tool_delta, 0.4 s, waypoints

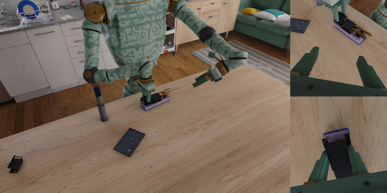R -27 691 841, -1 100 0, -51 -1 86, 37. L 232 552 783, -76 64 12, 37 26 89, 75. Base. Camera 1517, -3 63 78, 100 5 0

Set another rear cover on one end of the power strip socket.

R499500503500500500490
